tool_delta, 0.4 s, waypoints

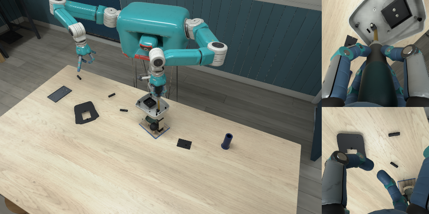R -462 779 1088, 0 100 0, 96 0 -30, 12, tips 0 -12 111, 96 0 109, 0 13 112, -95 0 109. L -23 763 801, 1 100 2, -80 0 60, 22, tips 0 20 122, 17 0 122, 0 -16 123, -18 0 123. Base. Camera 1079, -1 74 67, 100 1 0

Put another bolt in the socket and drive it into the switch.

R500500500500500500501t500500500i500500500m500500500r499500499 L499501498500500500485t502477487i469501479m509533475r528501482 B500500500
